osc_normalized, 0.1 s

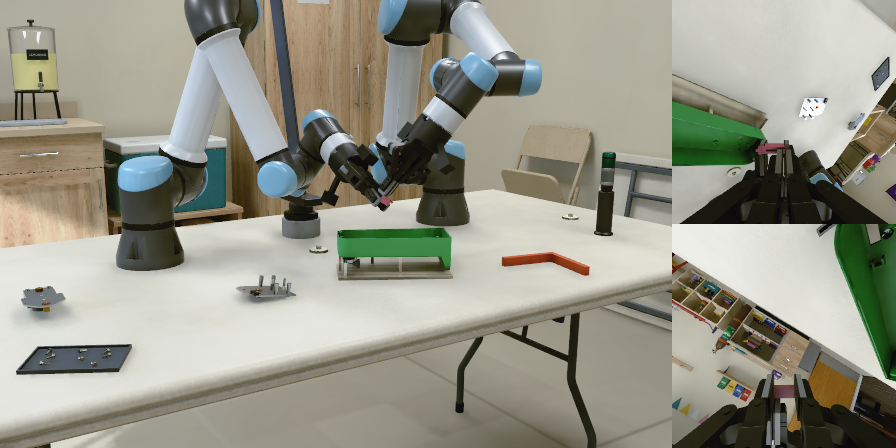R 453 -70 175, 89 -3 -46, -22 85 -47, 22. L 483 -58 206, -31 -52 -79, 22 -85 48, 1. Camera 1699 -909 452, -84 50 -21, 51 86 0

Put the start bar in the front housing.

[0.000, 0.000, 0.000, 0.000, 0.000, 0.000, 0.11, 0.000, 0.000, 0.000, 0.000, 0.000, 0.000, 1.00]
